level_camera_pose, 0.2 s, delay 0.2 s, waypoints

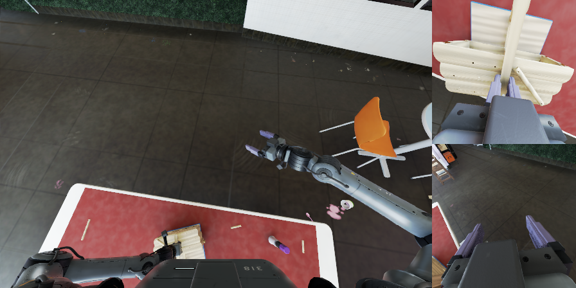R 187 626 263, -60 53 60, 71 0 71, 94. L -222 963 -238, 0 100 -1, -98 0 -22, 17. Base. Head 0 69. Camera 1120, 0 93 36, 100 0 0
R547657316440553560571500571094 L444741191500600499402500478017 B500500500 E500500

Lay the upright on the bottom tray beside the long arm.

L443741191500600500402500478011
